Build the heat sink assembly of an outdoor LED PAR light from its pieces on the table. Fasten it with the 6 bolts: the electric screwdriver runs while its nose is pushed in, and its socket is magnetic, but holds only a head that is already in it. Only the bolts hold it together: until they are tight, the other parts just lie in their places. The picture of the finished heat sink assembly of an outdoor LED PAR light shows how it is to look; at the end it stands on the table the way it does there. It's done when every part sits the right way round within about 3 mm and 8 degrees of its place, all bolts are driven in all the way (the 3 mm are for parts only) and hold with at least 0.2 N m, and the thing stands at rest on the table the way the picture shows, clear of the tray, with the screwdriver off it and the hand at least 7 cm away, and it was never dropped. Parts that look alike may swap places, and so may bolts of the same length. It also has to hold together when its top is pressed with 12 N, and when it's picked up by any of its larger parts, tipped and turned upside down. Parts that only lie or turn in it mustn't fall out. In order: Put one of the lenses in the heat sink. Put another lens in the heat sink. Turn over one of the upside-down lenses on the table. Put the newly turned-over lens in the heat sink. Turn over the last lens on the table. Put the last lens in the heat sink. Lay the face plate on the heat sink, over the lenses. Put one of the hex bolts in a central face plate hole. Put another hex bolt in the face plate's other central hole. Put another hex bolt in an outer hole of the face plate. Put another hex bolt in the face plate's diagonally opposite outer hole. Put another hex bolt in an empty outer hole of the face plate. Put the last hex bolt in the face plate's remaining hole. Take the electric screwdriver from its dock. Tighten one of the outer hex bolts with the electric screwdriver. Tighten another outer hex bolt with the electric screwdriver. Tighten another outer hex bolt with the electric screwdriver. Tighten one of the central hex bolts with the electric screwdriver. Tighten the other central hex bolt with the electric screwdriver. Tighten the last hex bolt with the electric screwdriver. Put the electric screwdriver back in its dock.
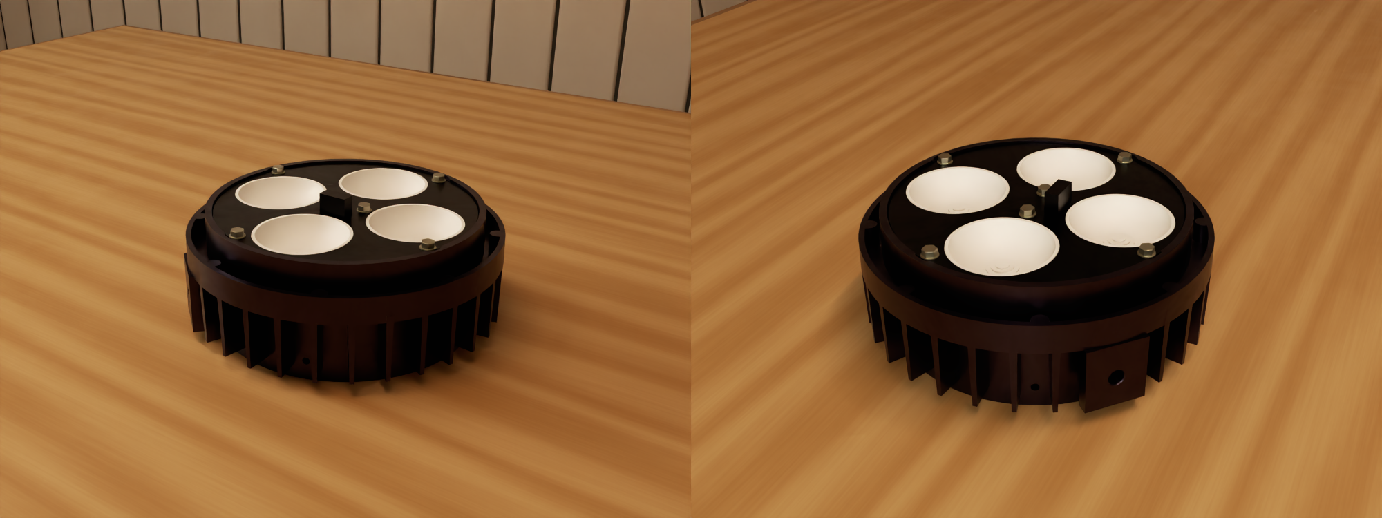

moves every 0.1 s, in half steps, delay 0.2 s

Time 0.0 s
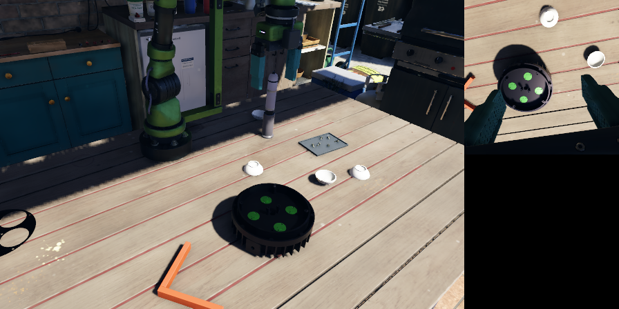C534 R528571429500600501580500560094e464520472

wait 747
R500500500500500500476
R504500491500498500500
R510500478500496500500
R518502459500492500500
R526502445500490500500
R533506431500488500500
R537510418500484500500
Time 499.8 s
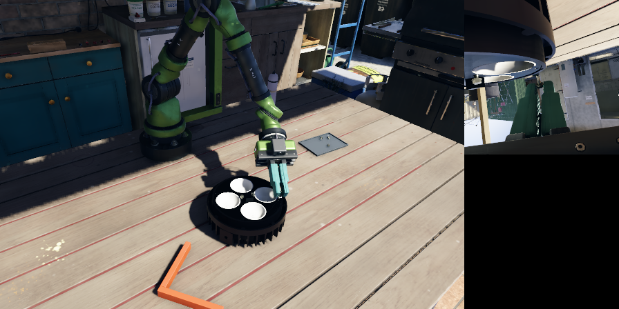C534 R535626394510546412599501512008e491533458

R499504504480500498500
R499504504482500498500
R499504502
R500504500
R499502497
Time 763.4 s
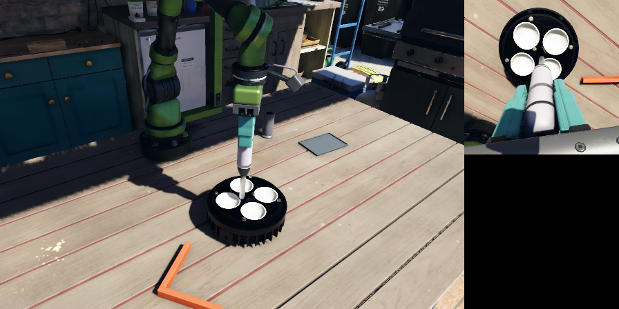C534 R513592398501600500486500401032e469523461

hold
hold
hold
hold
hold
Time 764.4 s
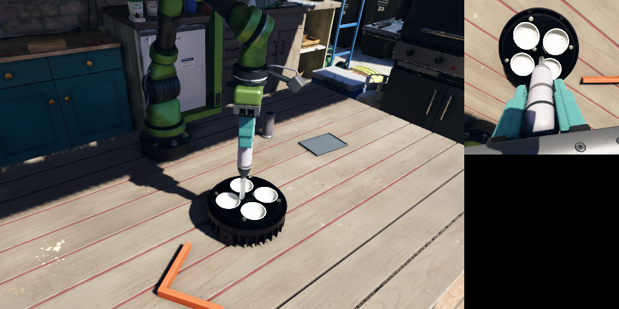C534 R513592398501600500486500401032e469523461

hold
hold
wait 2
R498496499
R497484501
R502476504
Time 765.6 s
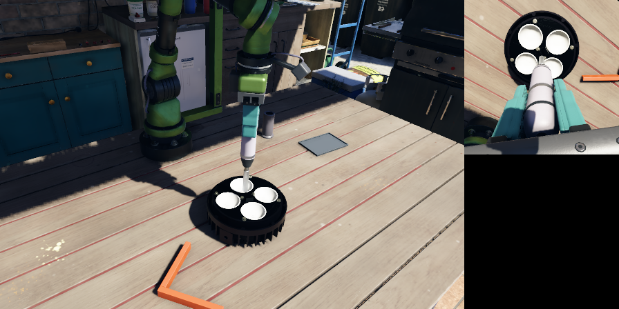C534 R516588400500600500486500401032e469523462

hold
hold
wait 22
R503498502
R513500509498500503500
R523502516495500507500
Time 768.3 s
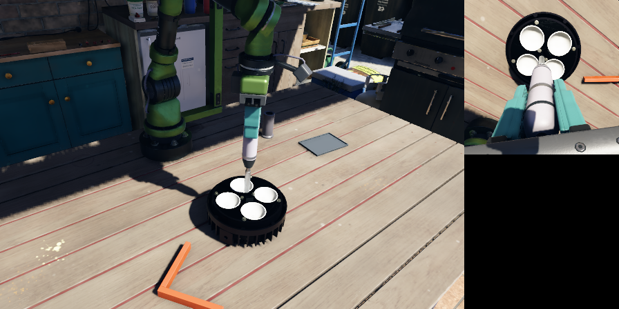C534 R516588400500600500486500401032e469523462

R531502519493500507500
R534502518490500510500
R534502518489500512500
R529502518488500514500
R518502510488500514500
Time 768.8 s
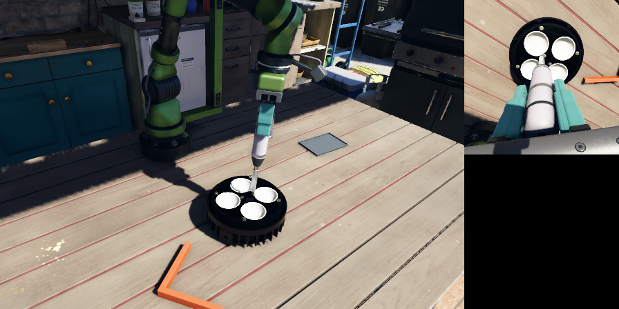C534 R525589405490599491486490401032e473524463

R508502503490500510500
R503502499494500505500
R500504500
R500504500
R501504498
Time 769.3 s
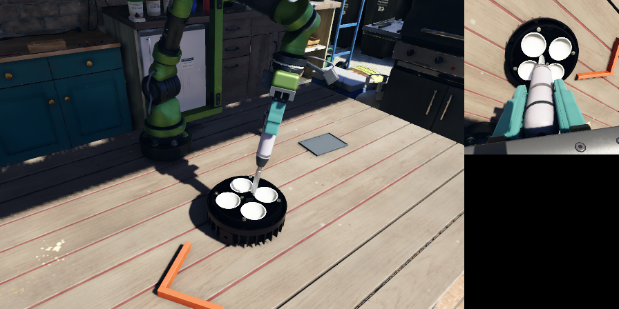C534 R527590406484598485488483402032e476525464

R498502499
R497504501
R498504499
R500502500
R500504500
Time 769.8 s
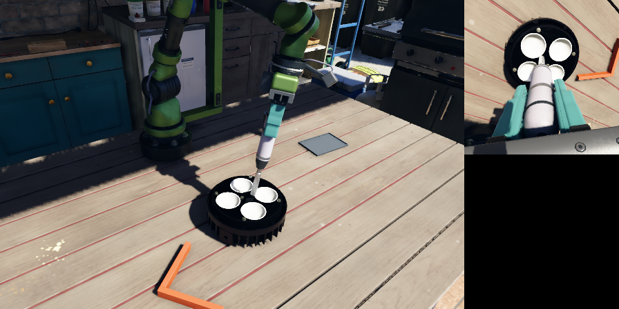C534 R527591406484598485487483402032e476524464

R497504498503500499500
R487502491506500495500
R480500484511500488500
R475498480515500486500
R475498480515500486500
R476502481513502485500
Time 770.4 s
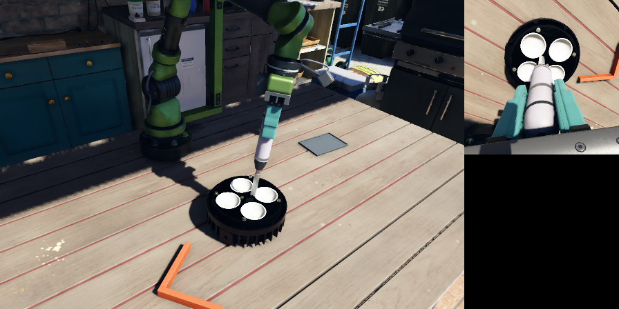C534 R523591403492599492487491401032e474524462

R481506485511500488500
R491508492506500495500
R499510497
R500510500
R500510500
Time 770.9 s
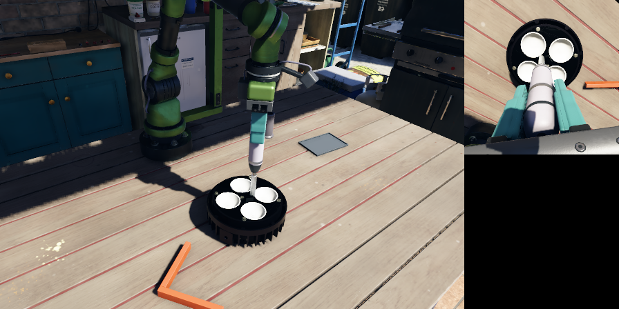C534 R519591399500600500486500401032e472524460

R500510500
R500510500
hold
R498510499
hold
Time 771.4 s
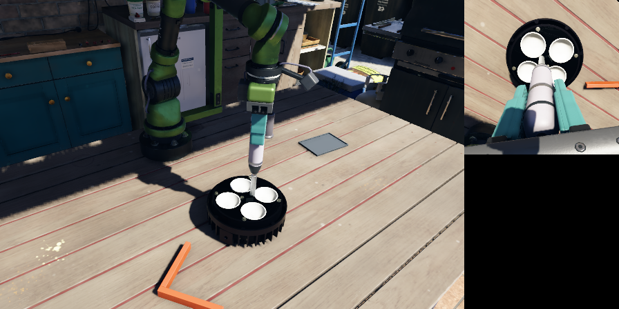C534 R519592399500600500486500401032e472524460

hold
R500510500
hold
hold
hold
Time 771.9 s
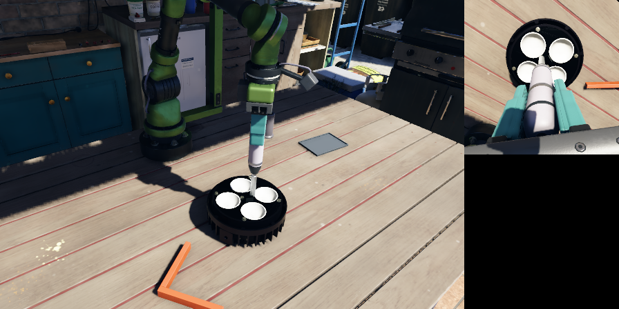C534 R519592399501600501486501401032e472524460

hold
hold
hold
hold
R500510500
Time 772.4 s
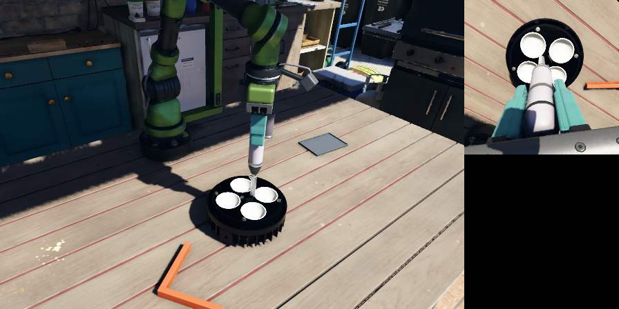C534 R519592399501600500486501401032e472524460

hold
hold
hold
R500510500
hold
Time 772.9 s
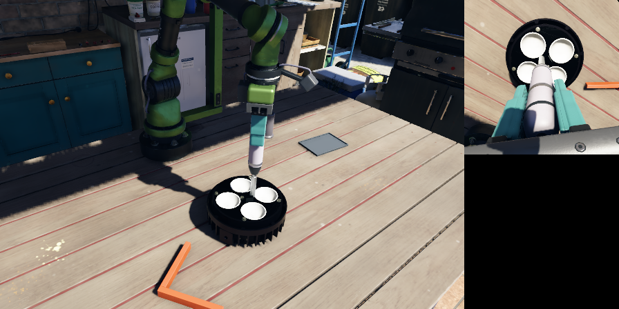C534 R519592399501600500486501401032e472524460

hold
hold
hold
hold
hold
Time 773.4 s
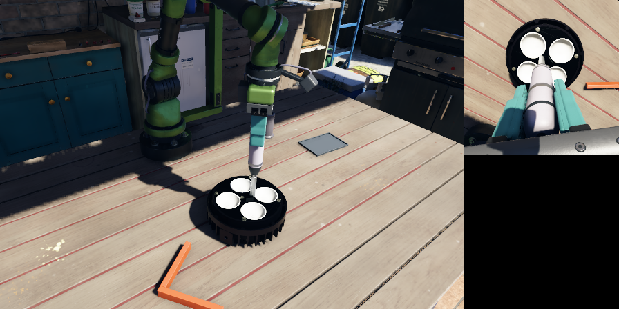C534 R519592399501600500486501401032e472524460

hold
hold
hold
R498508499
hold
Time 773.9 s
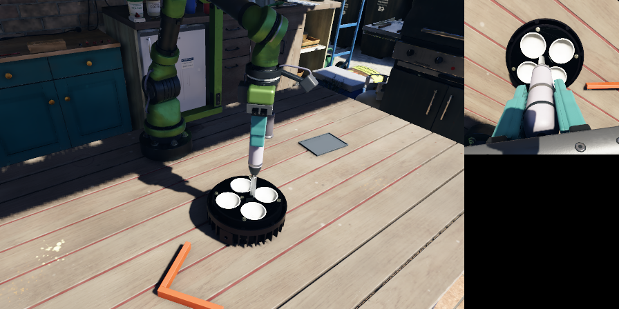C534 R519593399500600500486500401032e472524460

hold
hold
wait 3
R500496500
R499484502
R495476514
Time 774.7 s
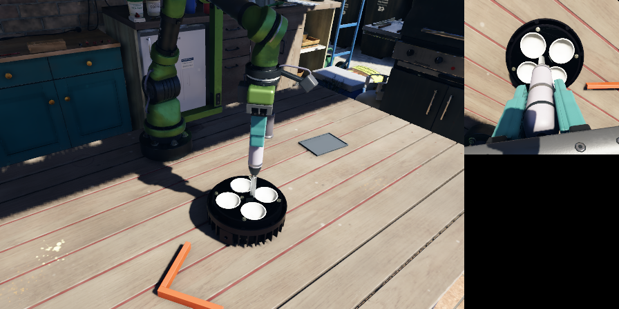C534 R519592399501600500486501401032e472524460

R492464529
R490472546
R486488559
R486496559
R489498551
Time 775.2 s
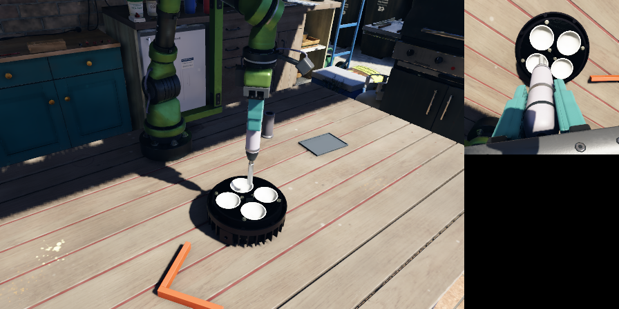C534 R517587409500600500486500401032e466521467

R494502537
R496506524
R498506511
hold
hold
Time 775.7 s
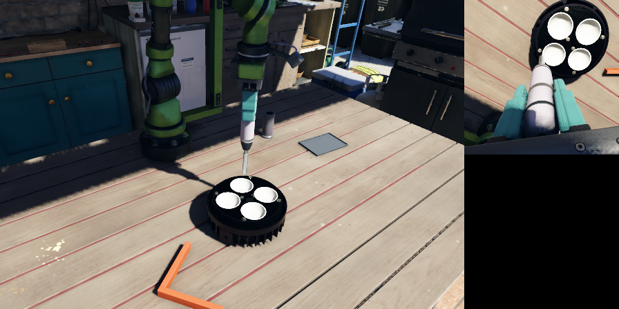C534 R515588418500600500486500401032e460520473

hold
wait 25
R507498500
R514498500
R517500500
R516504499
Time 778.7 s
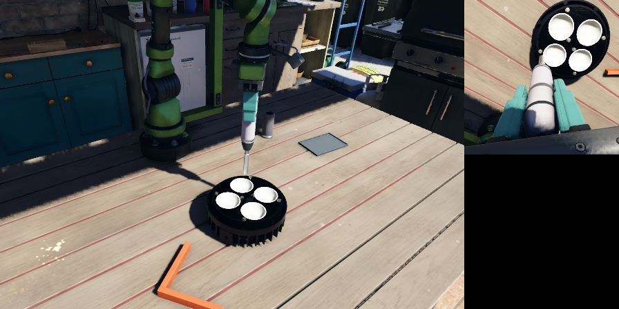C534 R517588418500600500486500401032e461520472

R510504500
R504504501
R501504498
R501504498
R498502499
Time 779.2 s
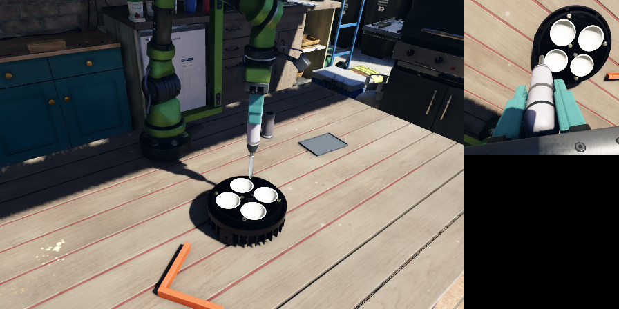C534 R519590418500600500486500401032e463520471

R500502500
R498506499
R498508499
R498508499
R497508501
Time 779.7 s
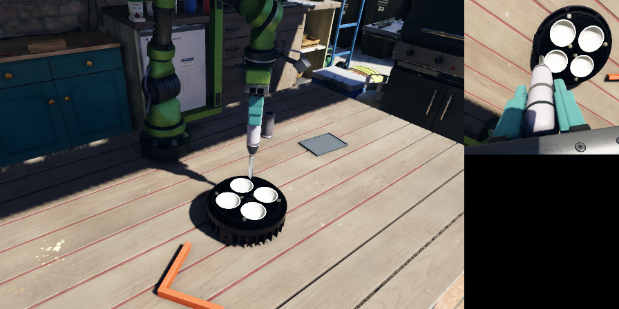C534 R519590417500600500486500401032e463520471

R497510501
R498510499
R500510500
R500510500
R500510500
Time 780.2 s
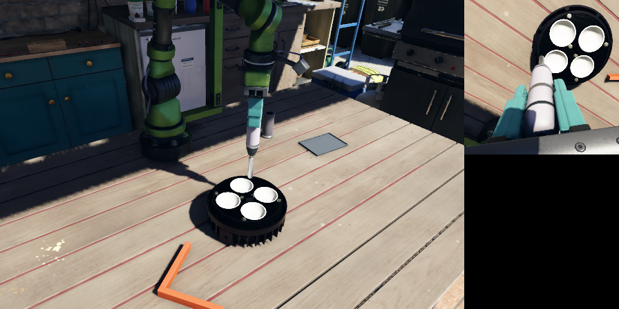C534 R519591417500600500486500401032e463520471

R500510500
hold
hold
R498510499
hold
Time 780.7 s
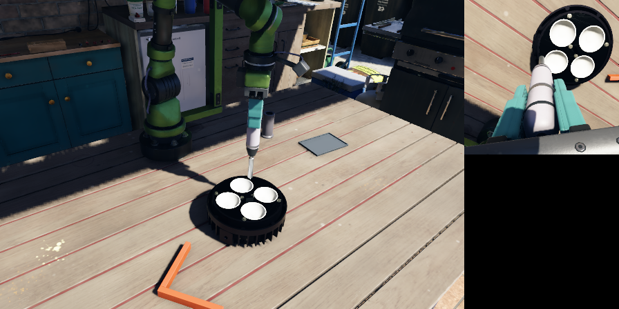C534 R519592417500600500486500401032e463520471

hold
hold
hold
hold
R500510500
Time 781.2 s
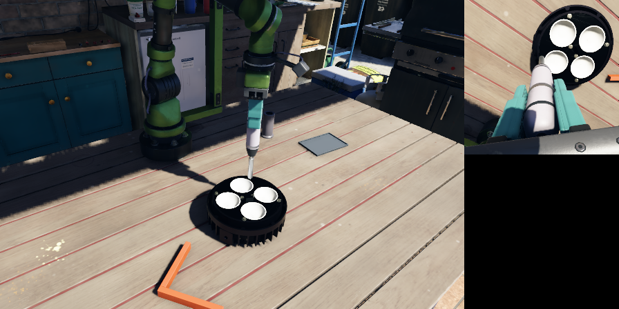C534 R519592417500600501486501401032e463520470

hold
hold
R498510499
hold
hold
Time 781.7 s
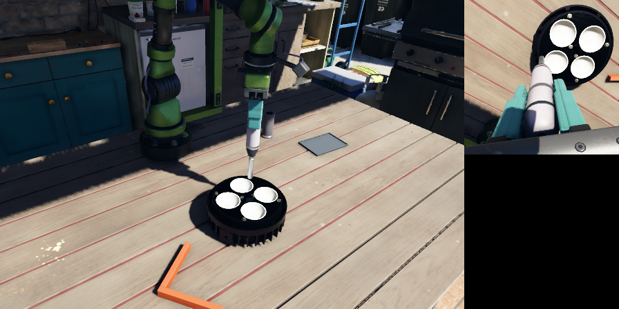C534 R519592417500600501486501401032e464520470

hold
R500510500
hold
hold
hold
